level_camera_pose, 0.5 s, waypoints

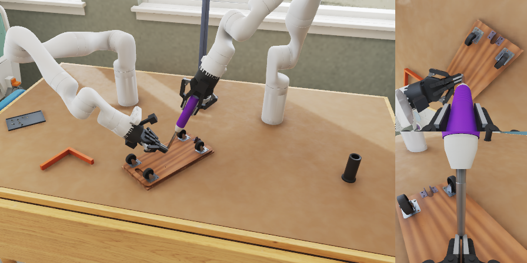R -127 807 1047, 76 65 9, 12 0 -99, 2. L -22 643 1063, -47 88 -6, 87 44 -23, 36. Camera 868, 0 57 82, 100 0 0
R468702512576565509512500401002 L494661516453588494587544477036

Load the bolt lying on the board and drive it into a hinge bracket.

R469701512576565509512500401000 L494660516454588493587544477027
